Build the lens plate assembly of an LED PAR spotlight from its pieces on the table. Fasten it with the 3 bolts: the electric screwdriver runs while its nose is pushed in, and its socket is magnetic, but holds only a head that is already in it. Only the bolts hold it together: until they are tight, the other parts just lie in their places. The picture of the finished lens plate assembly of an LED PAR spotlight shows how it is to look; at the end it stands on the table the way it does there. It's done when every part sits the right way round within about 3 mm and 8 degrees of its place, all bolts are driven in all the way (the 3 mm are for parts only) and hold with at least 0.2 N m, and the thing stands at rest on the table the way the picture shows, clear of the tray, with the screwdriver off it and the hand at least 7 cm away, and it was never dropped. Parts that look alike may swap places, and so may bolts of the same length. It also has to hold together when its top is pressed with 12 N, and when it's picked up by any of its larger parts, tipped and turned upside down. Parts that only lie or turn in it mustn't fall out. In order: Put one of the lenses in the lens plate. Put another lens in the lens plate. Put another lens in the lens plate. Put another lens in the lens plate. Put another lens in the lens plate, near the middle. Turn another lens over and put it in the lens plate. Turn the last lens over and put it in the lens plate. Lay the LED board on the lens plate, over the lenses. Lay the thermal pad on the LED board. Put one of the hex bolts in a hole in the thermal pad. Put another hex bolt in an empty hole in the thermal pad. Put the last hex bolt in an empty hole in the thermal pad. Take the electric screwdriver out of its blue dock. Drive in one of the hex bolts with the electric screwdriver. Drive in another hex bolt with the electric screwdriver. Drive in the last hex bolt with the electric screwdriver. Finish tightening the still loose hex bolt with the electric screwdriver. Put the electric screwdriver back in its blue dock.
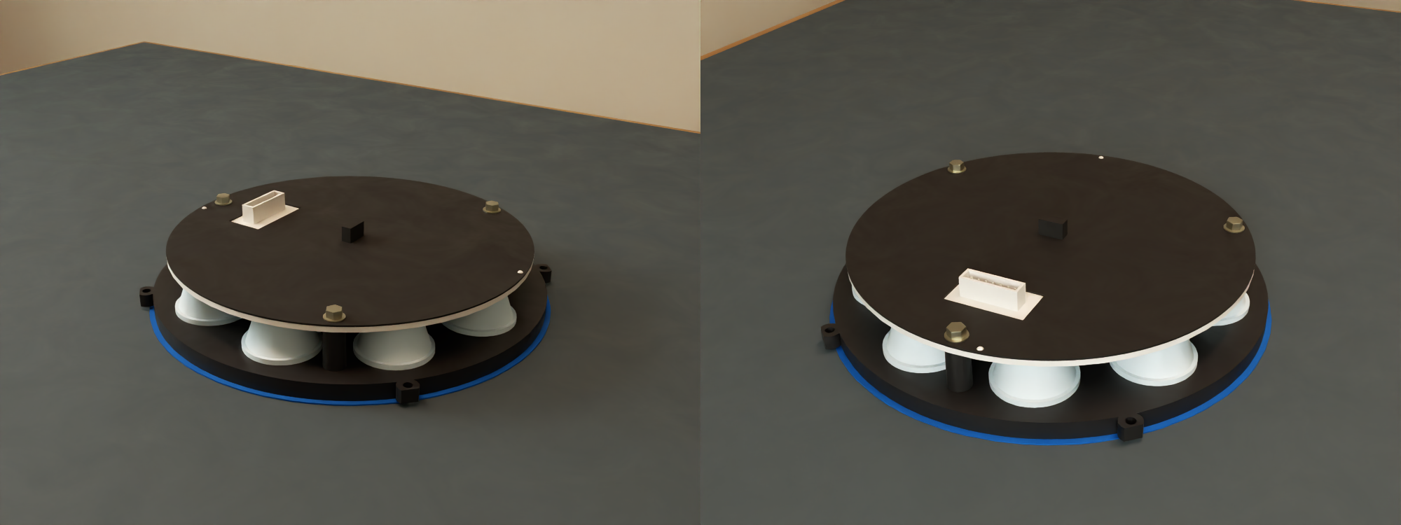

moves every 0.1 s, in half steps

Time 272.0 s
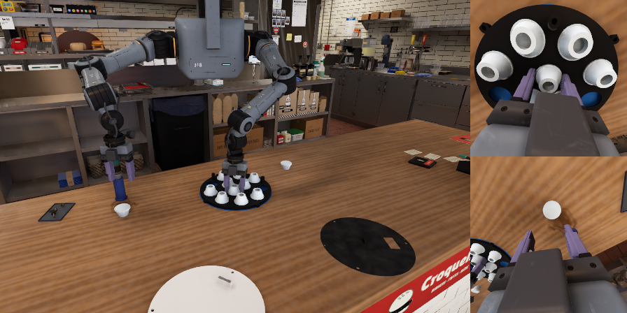C522 R397609472504600494400504508062e357522535 L496639504497600491403499525054e548534550

L500504503510500498500
L500504503511500497500
L500504503508500497500
L499504501506500500515
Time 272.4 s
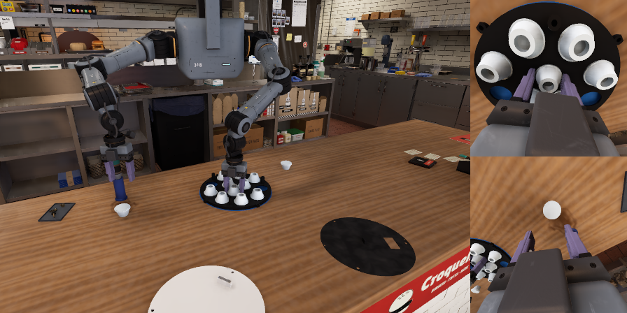C522 R397609472503600494400504508062e357522535 L496639503499600498403499525054e542534549

L499504501503500500508
hold
hold
hold
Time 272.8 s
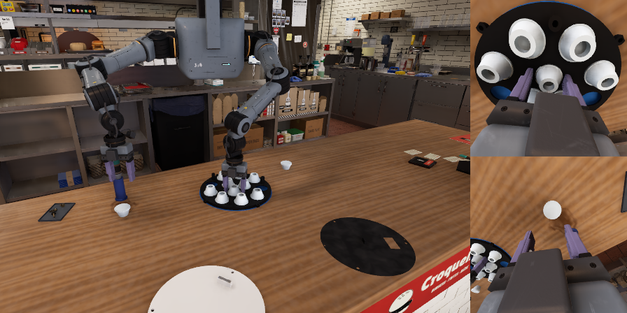C522 R397609472504600494400504508062e357522535 L496639503499600500403499525062e541534549

hold
hold
hold
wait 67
L501490501
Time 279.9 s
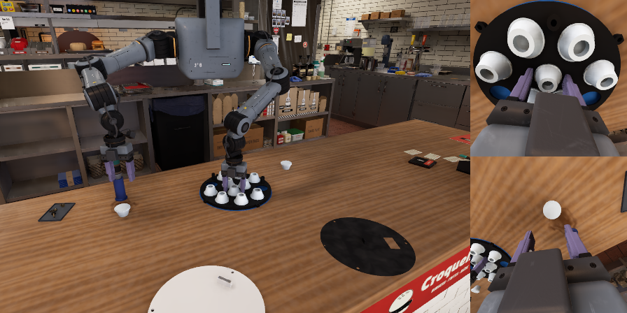C522 R397609472504600494400504508062e357522535 L496639504499600500403499525062e541534549

L501470501
L503442500
L504418501500500500510
L518426519500508500500e551456498
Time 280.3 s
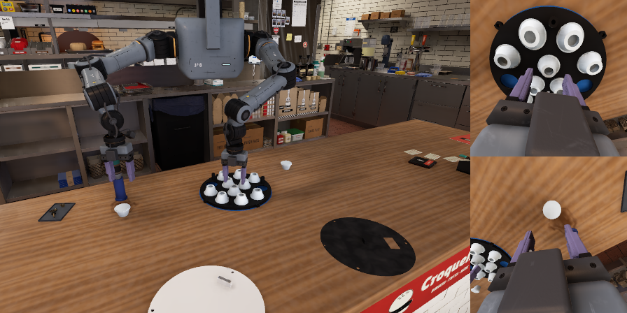C522 R397609472504600494400504508062e357522536 L496628504499600499403499525062e547528548

L540450542500520500500
L558476561501528499500
L567494569501532499500
L567502572501532501500
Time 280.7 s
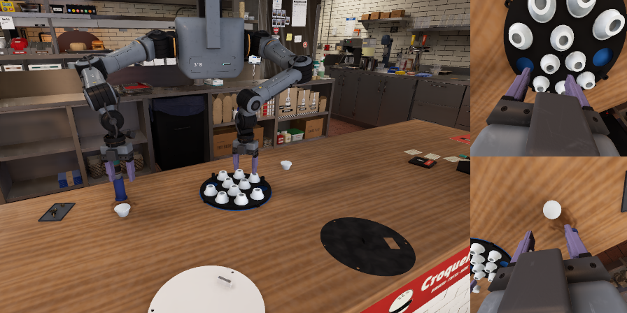C522 R397609472504600494400504508062e357522535 L509621518499600499411500546072e564523552

L568504570501532501500
L567502569500532500500e573484542
L563500568500532500500
L565498568501532499500
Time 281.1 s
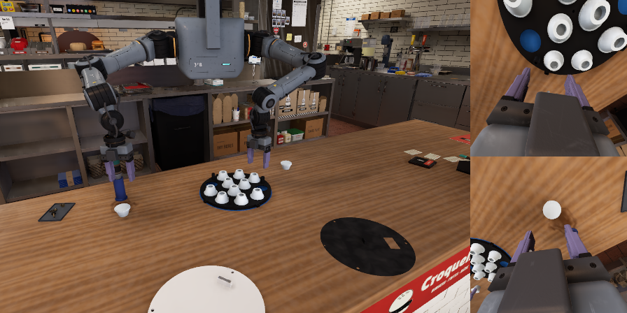C522 R397609472504600494400504508062e357522535 L522621531499600499423500564072e581520562

L570500569503532500500
L570502572503532500500
L570502572500532500500
L570500572500532500500e560478574
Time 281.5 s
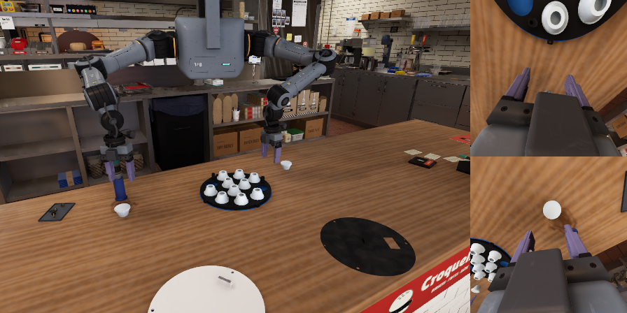C522 R397609472504600494400504508062e357522535 L539621549499600500444500583072e595517576

L571498570500532500500
L571500567500532500500
L571502567500532500500
L562506559501530499500
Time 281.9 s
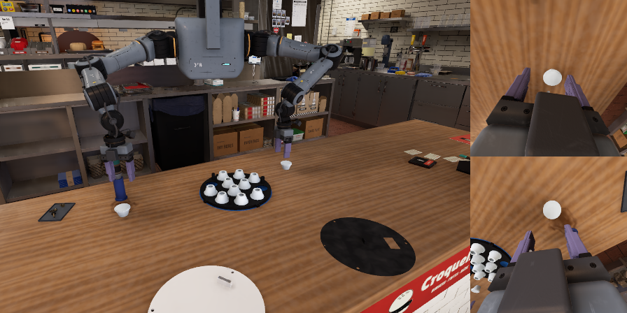C522 R397609472504600494400504508062e357522535 L555621564499600500465500594072e607513596

L549510547501524499500
L530516530500516500500
L516520518
L507516507
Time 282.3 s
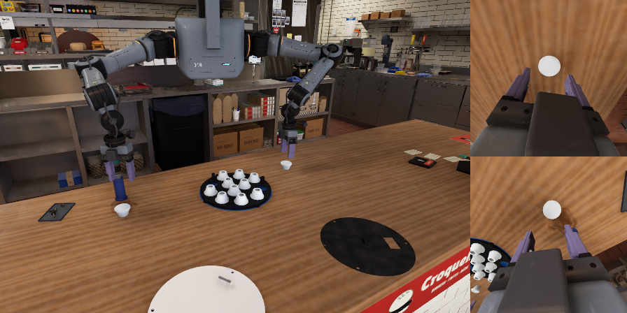C522 R397609472504600494400504508062e357522535 L561625570500600500475500597072e610512606

hold
L500502500
hold
hold
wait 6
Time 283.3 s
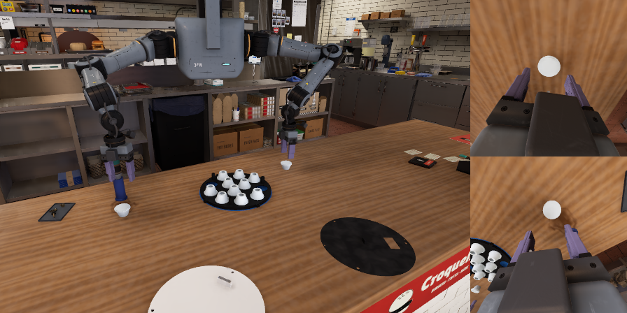C522 R397609472504600494400504508062e357522535 L561625570500600500475500597072e610513606

L500510500
L500526500e495506485
L499540501
L497544500
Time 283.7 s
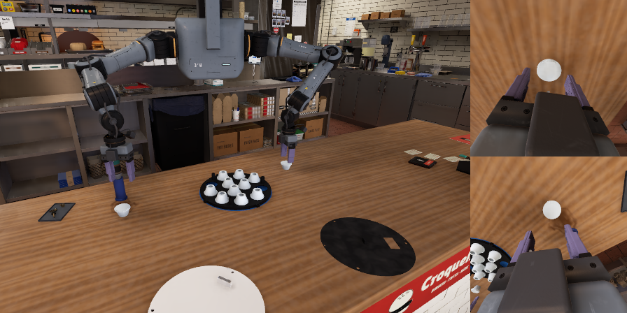C522 R397609472503600494400504508062e357522535 L561632570500600500475500597072e609514603

L499536501
L500524500
L500514500
L500510500
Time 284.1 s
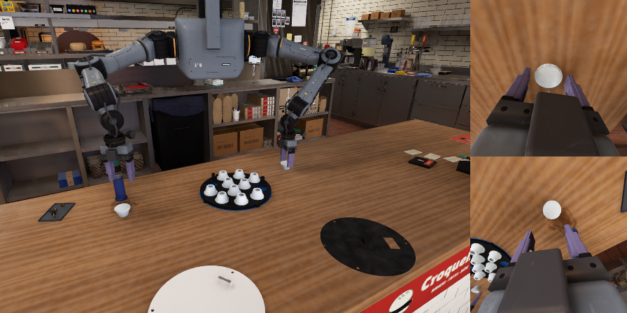C522 R397609472504600494400504508062e357522535 L560636570500600500475500597072e608518601

L497508500
L497508500
hold
hold
L501500501500500500466
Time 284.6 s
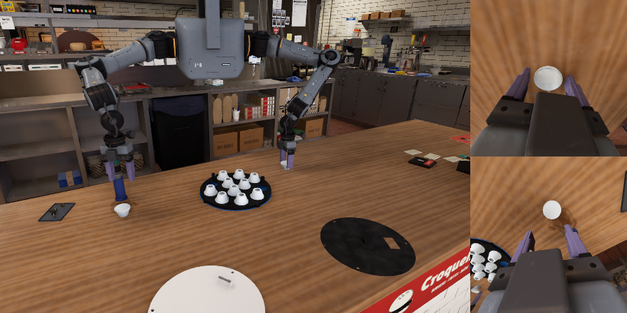C522 R397609472504600494400504508062e357522535 L560638570500600500475500597072e608518601

hold
hold
hold
hold
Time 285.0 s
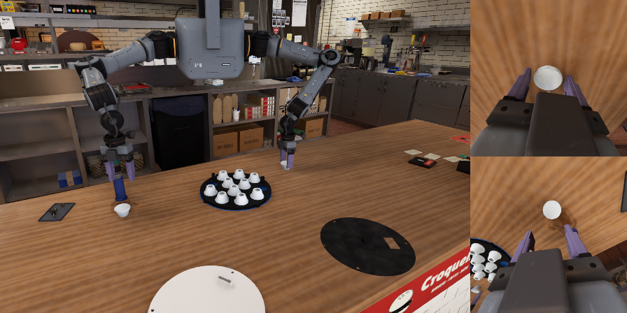C522 R397609472504600494400504508062e357522535 L560638570500600500475500597061e608518601

hold
hold
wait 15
R500500500500500500509
R510500504501500496500 L500488500
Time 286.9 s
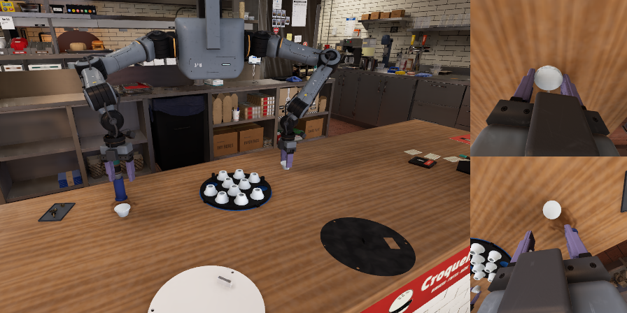C522 R397609472504600494400504508062e357522535 L560638570500600500475500597054e608518601

R526498510501498490500 L500468500
R546498518502496480500 L497444492
R565498524503494470500 L489422482500500503500
R575494525501494466500 L479428475498500514500
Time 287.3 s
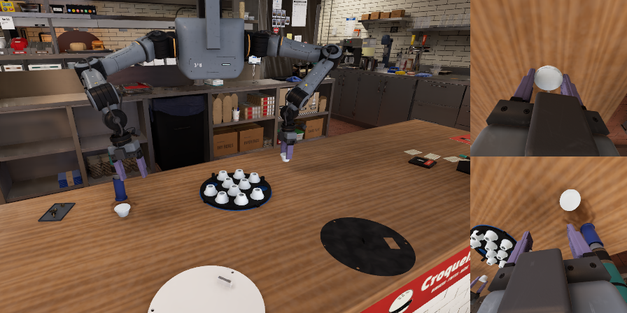C522 R409609477521598496402521505071e355524537 L558624567497600499475500597054e609514604

R579494526503494464500 L472452472496500526500
R582496529503494464500 L465470468493500534500
R582494529503494464500e494512513 L460478461492500536500e505488521
R579490529504494463500 L458480457490502537500
